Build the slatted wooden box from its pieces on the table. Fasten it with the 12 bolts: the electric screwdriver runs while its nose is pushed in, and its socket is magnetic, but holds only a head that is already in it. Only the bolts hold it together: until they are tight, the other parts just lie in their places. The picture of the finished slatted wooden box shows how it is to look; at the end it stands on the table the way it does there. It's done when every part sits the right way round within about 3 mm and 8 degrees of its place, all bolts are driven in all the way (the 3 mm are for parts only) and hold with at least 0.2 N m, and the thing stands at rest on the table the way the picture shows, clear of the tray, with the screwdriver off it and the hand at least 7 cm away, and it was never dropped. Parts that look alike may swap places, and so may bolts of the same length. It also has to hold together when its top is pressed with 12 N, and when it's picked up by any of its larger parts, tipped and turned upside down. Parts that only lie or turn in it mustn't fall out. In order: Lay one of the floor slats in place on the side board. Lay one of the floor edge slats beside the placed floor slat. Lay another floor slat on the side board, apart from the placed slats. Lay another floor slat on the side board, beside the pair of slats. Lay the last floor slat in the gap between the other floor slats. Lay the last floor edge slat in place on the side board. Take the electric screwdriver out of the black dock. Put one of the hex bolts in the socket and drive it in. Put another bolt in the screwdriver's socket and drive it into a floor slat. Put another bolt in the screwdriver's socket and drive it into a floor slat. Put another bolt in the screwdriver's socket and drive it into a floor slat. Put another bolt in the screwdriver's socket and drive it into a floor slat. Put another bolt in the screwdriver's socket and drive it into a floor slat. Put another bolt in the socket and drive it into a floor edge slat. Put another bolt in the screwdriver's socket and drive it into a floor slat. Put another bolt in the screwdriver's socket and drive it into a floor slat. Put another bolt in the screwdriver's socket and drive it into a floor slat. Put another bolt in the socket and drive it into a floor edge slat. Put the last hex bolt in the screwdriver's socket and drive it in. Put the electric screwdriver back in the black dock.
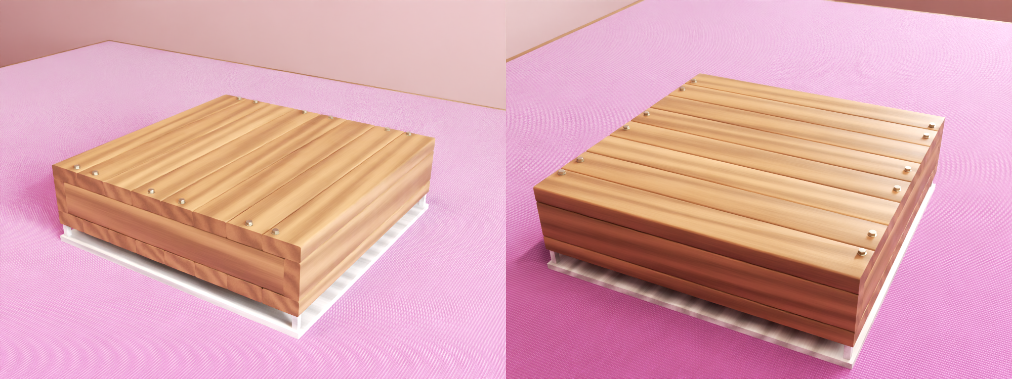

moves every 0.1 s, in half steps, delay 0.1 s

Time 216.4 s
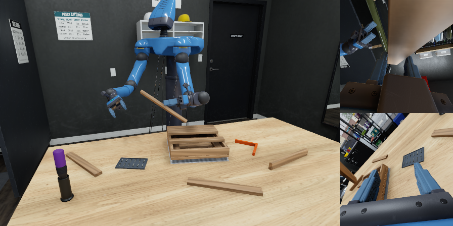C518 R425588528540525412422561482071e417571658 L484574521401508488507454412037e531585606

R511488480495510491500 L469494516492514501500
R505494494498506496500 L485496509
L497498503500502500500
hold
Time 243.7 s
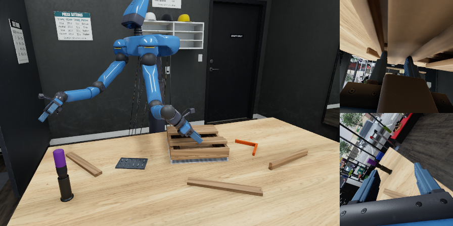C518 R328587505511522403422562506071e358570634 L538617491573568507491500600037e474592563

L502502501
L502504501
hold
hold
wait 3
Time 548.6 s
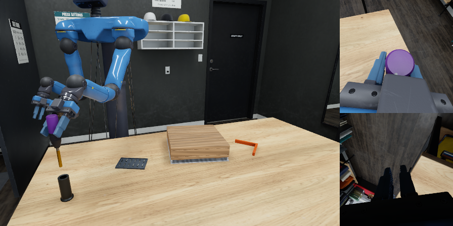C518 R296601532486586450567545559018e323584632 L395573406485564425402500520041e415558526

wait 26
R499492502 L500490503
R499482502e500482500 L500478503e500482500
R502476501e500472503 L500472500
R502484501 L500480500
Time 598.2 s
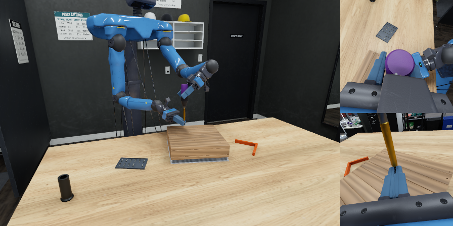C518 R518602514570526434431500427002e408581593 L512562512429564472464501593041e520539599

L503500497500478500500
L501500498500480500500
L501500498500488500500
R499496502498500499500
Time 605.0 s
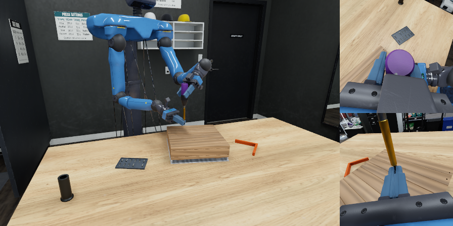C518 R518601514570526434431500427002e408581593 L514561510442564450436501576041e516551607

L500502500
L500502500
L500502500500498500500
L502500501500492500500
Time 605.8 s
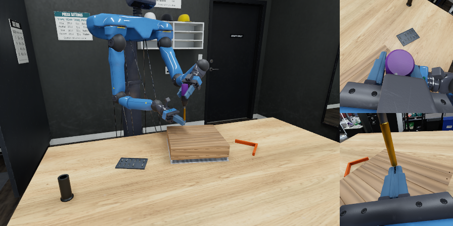C518 R518601514570526434431500427002e408581593 L514562509451565442424501565041e513555610

L504500498500478500500
L504500498500476500500
L504498498500478500500
L503498500500486500500
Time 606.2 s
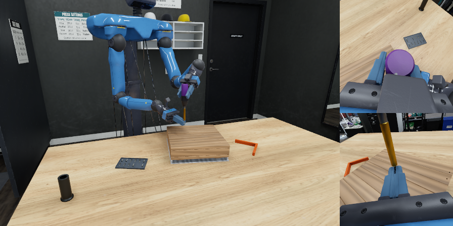C518 R518602514570526434431500427002e408581593 L515562509461565434414501552041e510559613

hold
hold
hold
hold
L499498502
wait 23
L500498500500498500500
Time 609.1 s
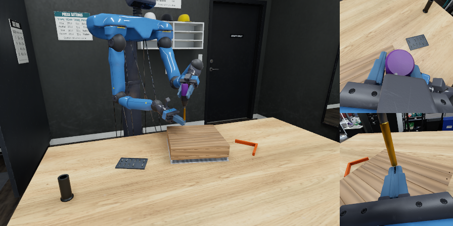C518 R518601514570526434431500427002e408581593 L515562509463564433413501550041e510559614

L500498500500488500500
L501500498500480500500
L503500500500478500500
L503498500499480502500
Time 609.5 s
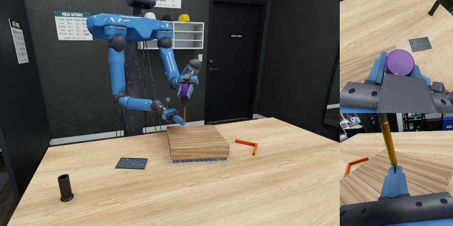C518 R518602514570526434431500427002e408581593 L516562508471565429408501539041e507561615

L502498501499488502500
hold
hold
hold
hold
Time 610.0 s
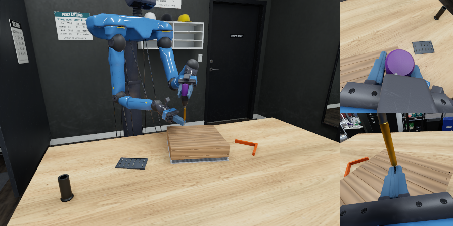C518 R518601514570526434431500427002e408581593 L516562508475564428406501534041e506562616

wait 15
L500496500
L500492500
L497490503500510500500
L493492505500524500500
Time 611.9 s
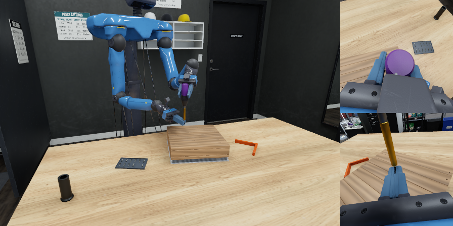C518 R518601514570525434431500427002e408581593 L516561508471564429408501539041e507561616

L495494503500532500500
L495494503500532500500
L496496505500532500500
L493496505500532500500
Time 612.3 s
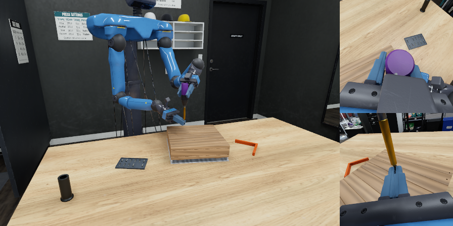C518 R518601514570526434431500427002e408581593 L515561509456564437419501558041e512557612

L493496505500532500500
L495498506500532500500
L495498506500530500500
L495496506500530500500
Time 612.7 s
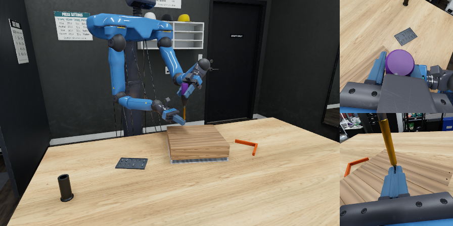C518 R518601514570526434431500427002e408581593 L513561510441564451437501578041e516551607

L496496505500520500500
L499498502500508500500
L499498502
hold
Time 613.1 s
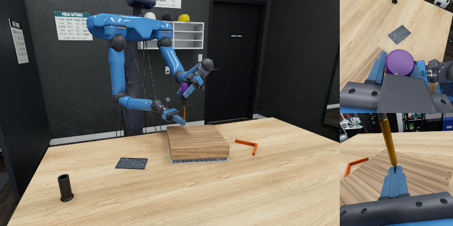C518 R518601514570526434431500427002e408581593 L513561510438564456442501582041e517548605

hold
hold
hold
hold
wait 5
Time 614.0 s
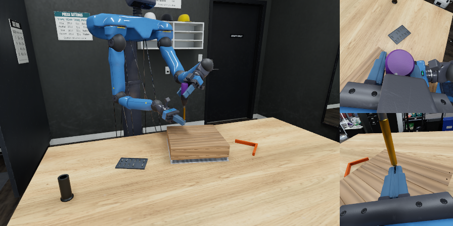C518 R518601514570526434431500427002e408581593 L513561510438564455442501582041e517548605

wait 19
L502500501
hold
L502500501
L502502501
hold
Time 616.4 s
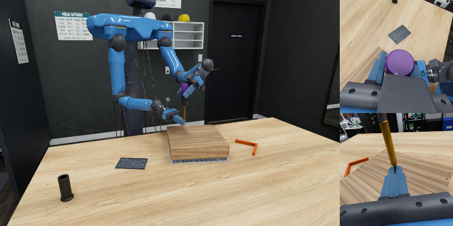C518 R518601514570526434431500427002e408581593 L514562510438564455442501582041e517548605

L500500500500502500500
L499498502500510500500
L497496503500518500500
L498496506500522500500
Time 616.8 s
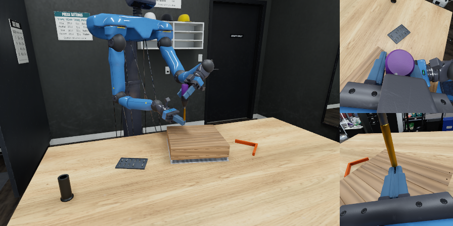C518 R518601514570526434431500427002e408581593 L513562510435564459447501585041e518545603

L498496506498524499500
L498496506500522500500
L498496506500522500500
R499498502500500500490 L497498507500522500500
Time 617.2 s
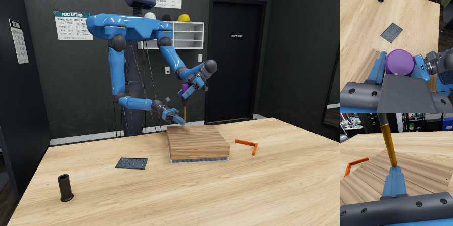C518 R518601514570526434431500427000e408581593 L513562511429564470462501592041e521538599

L498498506500520500500
R500498500 L497498503500512500500
hold
hold
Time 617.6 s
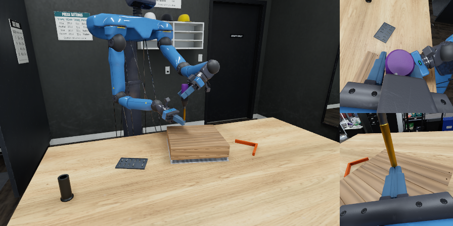C518 R518601514570526434431500427001e408581593 L513562512426564479473501596041e522533596

R500498503500500500505
hold
hold
R500498500500500500505
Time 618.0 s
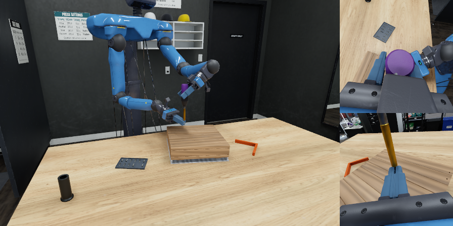C518 R518601514570526434431500427002e408581593 L513562512427565479473501596041e522533596

hold
hold
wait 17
L500498500500498500500
L501498498500488500500
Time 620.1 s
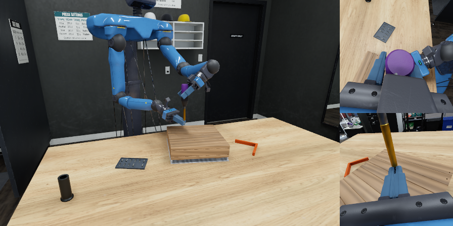C518 R518601514570526434431500427002e408581593 L513562512427565479473501596041e521533596

L501498496500478500500
L503498497499474502500
R499498502500500500490 L503498497499476502500
L500498497500484500500
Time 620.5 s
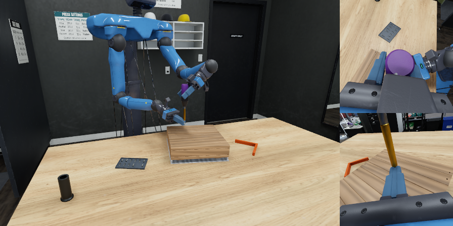C518 R518601514570526434431500427000e408581593 L513562511431564467458501591041e520542601

L498498499
hold
hold
hold
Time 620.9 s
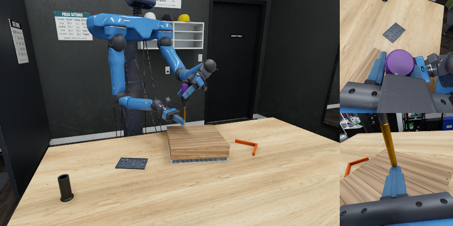C518 R518601514570526434431500427000e408581593 L513562511432565464454501589041e519543602

hold
hold
hold
hold
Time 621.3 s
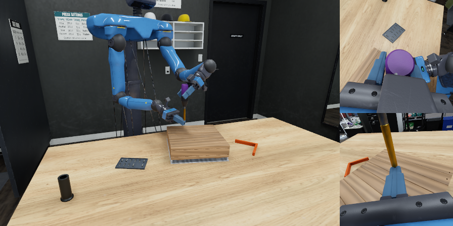C518 R518601514570526434431500427000e408581593 L513562511433565464454501589041e519543602

hold
hold
hold
hold
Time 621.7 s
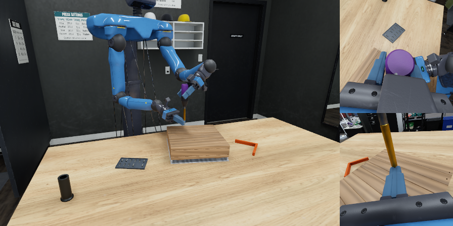C518 R518601514570526434431500427000e408581593 L513562511432565464454500589041e519543602

hold
hold
hold
hold
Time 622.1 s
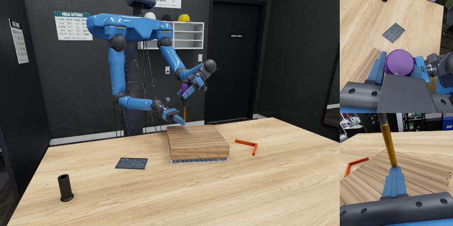C518 R518601514570526434431500427000e408581593 L513562511432564464454501589041e519543602

hold
hold
hold
hold
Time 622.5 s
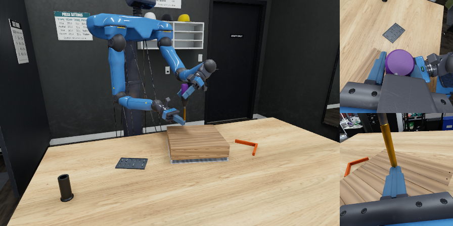C518 R518601514570526434431500427000e408581593 L513562511432564464454501589041e519543602

hold
hold
hold
hold
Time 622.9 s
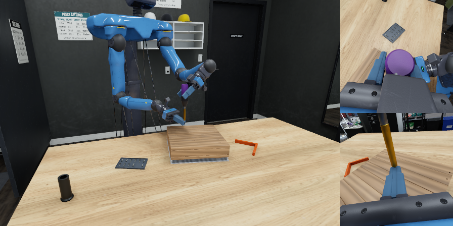C518 R518601514570526434431500427000e408581593 L513562511432565464454501589041e519543602

hold
hold
hold
R500500500500500500514
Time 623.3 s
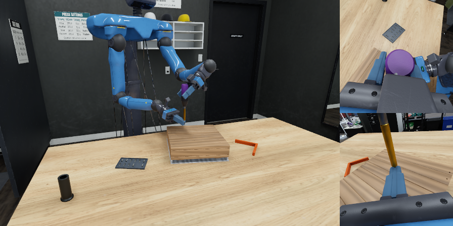C518 R518601514570526434431500427000e408581593 L513562511433565464454501589041e519543602

R500500500500500500512
hold
hold
R497500503
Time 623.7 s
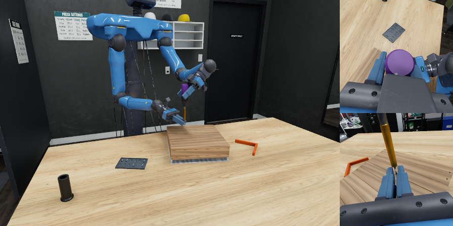C518 R518601514570526434431500427012e408581593 L513562511432565464454501589041e519543602

R493500505 L502492501
R487502510 L502486501
R477504512502500501500 L508480506498498499500
R467508509507504503500 L518478512498494499500
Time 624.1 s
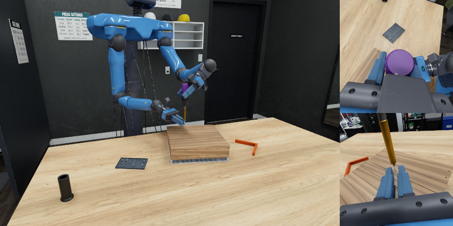C518 R515602516570527434431500427012e405581595 L514560511433565464453501588041e519543602

R455516495518508507500 L537488524500488500500
R445522479525512510500 L552502537499482502500
R440528462533516513500 L566514545499478502500
R438534453537520517500 L575522550500476500500
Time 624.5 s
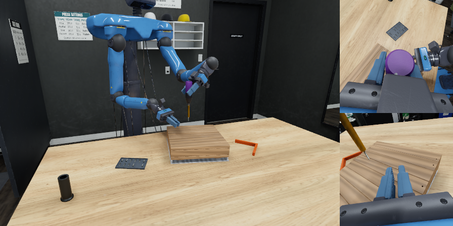C518 R504607511562544435425508435012e403581597 L525560518438564455442501582041e523549609

R439534448540520517500 L581526552500474500500
R440534447542520518500 L581526552500474500500
R437532447542520518500 L578526553500474500500
R436532449542522518500 L575526553500474500500
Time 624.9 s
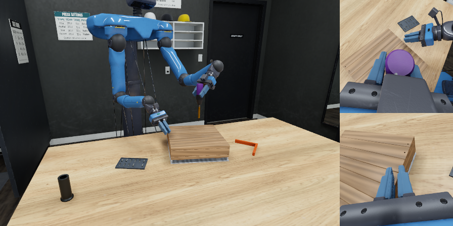C518 R492614501547567443416515448012e411581592 L541566528447564445429502570041e526557621

R438532450542522521500 L575524553500474500500
R438532450542520521500 L577524551500474500500
R435532450542520518500 L567526544500478500500
R434530452542522518500 L551526533500484500500
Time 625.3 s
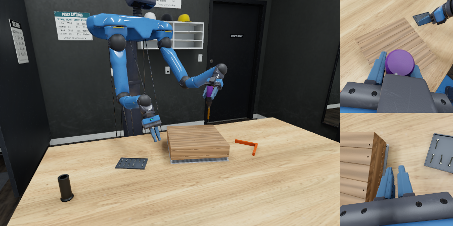C518 R478621490529588463407517467012e420580577 L558572540459564435416501555041e528562630

R434528452542522518500 L532524521500488500500
R434528455542520518500 L516520513
R435528456541520520500 L505512504
R438526456541520520500 L499506502
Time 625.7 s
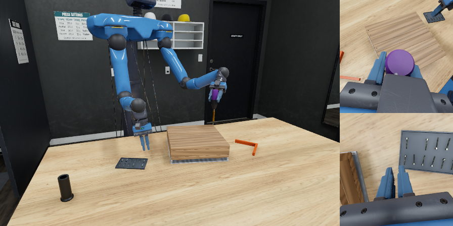C518 R464628480513599490402511487012e426574557 L564577544463564432413501549041e528563633

R447524460536518516500
R458524469528514513500
R472524480518508509500
R483524489509506505500
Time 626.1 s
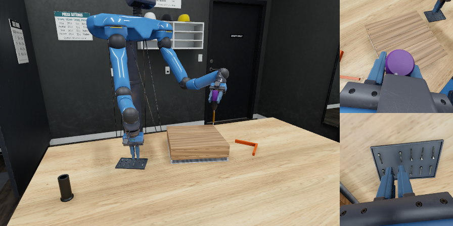C518 R453635471501599515400501501012e429563538 L564578543463564432413501549041e528563633

R491520498503502503500
R497514500
R500506500500500500500
hold
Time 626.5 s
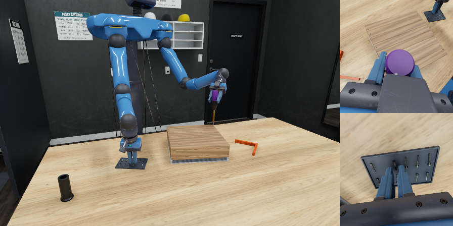C518 R452638471501598517400500502012e429560535 L564578544463564432413501549041e528563633

hold
hold
hold
hold
